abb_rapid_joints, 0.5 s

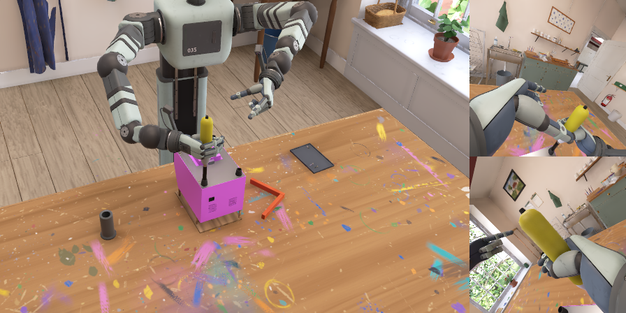R joints 98 32 39 55 -52 -17 34, 689 -133 338, 2 100 6, 100 -2 1, 0, tips 12 47 97, 17 37 102, 4 33 100, -10 36 101. L joints 117 17 65 71 9 -4 18, 678 -74 431, 10 -94 -34, -99 -11 1, 61, tips 12 11 103, 13 -89 104, 5 -37 62, -8 -34 55. Torso joints 718. Base. Camera 1753 -579 1218, -71 32 -63, 37 93 7
T_ROB_R: MoveAbsJ [98.1,32.4,39.1,55.4,-51.5,-16.6,34.5], vmax, fine, tool0;
T_ROB_R: g_MoveTo 0.0;
T_ROB_R: Set_thumb [11.5,46.9,97.0];
T_ROB_R: Set_index [17.4,36.7,102.3];
T_ROB_R: Set_middle [4.1,32.6,100.4];
T_ROB_R: Set_ring [-9.9,35.7,100.7];
T_ROB_L: MoveAbsJ [116.6,17.2,64.6,71.0,8.7,-3.6,17.5], vmax, fine, tool0;
T_ROB_L: g_MoveTo 61.2;
T_ROB_L: Set_thumb [12.3,10.8,103.1];
T_ROB_L: Set_index [12.5,-89.4,103.6];
T_ROB_L: Set_middle [5.3,-36.7,62.2];
T_ROB_L: Set_ring [-8.3,-34.1,55.1];
Set_torso [717.9];
Set_base [0.0,0.0,0.0];

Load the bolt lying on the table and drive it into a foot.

T_ROB_R: MoveAbsJ [98.6,32.6,38.7,56.2,-51.5,-16.4,34.1], vmax, fine, tool0;
T_ROB_R: g_MoveTo 0.4;
T_ROB_R: Set_thumb [16.4,64.0,86.8];
T_ROB_R: Set_index [15.4,22.2,93.7];
T_ROB_R: Set_middle [4.6,31.6,99.6];
T_ROB_R: Set_ring [-9.5,34.1,100.0];
T_ROB_L: MoveAbsJ [116.6,17.2,64.6,71.1,8.8,-3.6,17.5], vmax, fine, tool0;
T_ROB_L: g_MoveTo 60.9;
T_ROB_L: Set_thumb [12.3,10.8,103.2];
T_ROB_L: Set_index [12.9,-89.2,103.6];
T_ROB_L: Set_middle [5.3,-36.7,61.6];
T_ROB_L: Set_ring [-8.3,-34.3,54.9];
Set_base [0.0,0.1,0.0];
